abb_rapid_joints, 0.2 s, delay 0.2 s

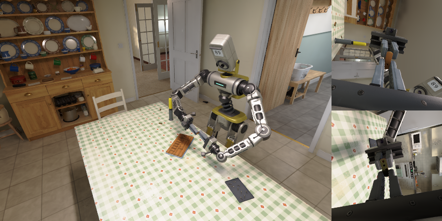R joints 57 22 -75 87 -66 35 -149, 444 121 216, -1 94 -34, 0 34 94, 11. L joints 37 47 -68 73 1 78 -36, 419 139 209, 1 -94 35, 0 35 94, 11. Torso joints 456. Base. Camera 1137 885 936, -46 -76 -47, -84 54 -5
T_ROB_R: MoveAbsJ [56.8,22.3,-74.8,86.9,-66.2,34.8,-149.5], vmax, fine, tool0;
T_ROB_R: g_MoveTo 10.5;
T_ROB_L: MoveAbsJ [36.6,47.0,-67.7,72.9,1.4,78.0,-35.6], vmax, fine, tool0;
T_ROB_L: g_MoveTo 11.2;
Set_torso [455.6];
Set_base [0.0,0.0,0.0];

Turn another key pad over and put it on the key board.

T_ROB_R: g_MoveTo 28.5;
T_ROB_L: MoveAbsJ [36.6,47.0,-67.7,72.9,1.4,78.1,-35.6], vmax, fine, tool0;
T_ROB_L: g_MoveTo 0.3;
Set_base [-0.1,0.0,0.0];
